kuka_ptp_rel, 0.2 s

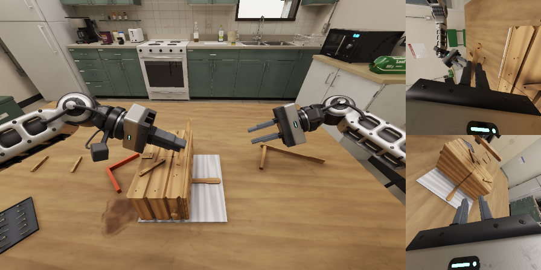R joints 53 53 -47 92 -53 69 -126, 469 -142 207, 1 91 -41, 51 35 79, 24. L joints 59 58 -55 118 -59 53 -149, 382 63 243, -1 -90 -43, 22 42 -88, 10. Torso joints 355. Base. Camera 126 2 480, 78 2 -62, 2 -100 0

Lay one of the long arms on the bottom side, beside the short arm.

R: PTP_REL {A1 5.62, A2 0.04, A3 -4.69, A4 -6.32, A5 -5.42, A6 5.98, A7 10.83}
R: GRIP(28.4)
L: PTP_REL {A1 6.24, A2 -0.48, A3 -2.54, A4 1.36, A5 -7.44, A6 8.76, A7 2.71}
L: GRIP(0.2)
